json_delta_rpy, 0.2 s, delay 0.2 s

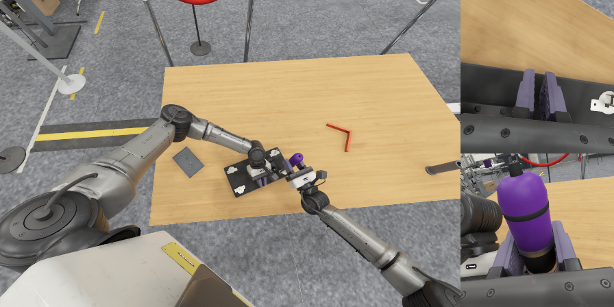R 512 -61 925, 56 83 1, 83 -56 0, 36. L 405 -13 794, -35 -53 -77, -83 55 0, 11. Base. Head 34 68. Camera 207 31 1515, 30 20 -93, 56 -83 0

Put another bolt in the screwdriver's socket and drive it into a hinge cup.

{"right": {"grip": 0.00}}
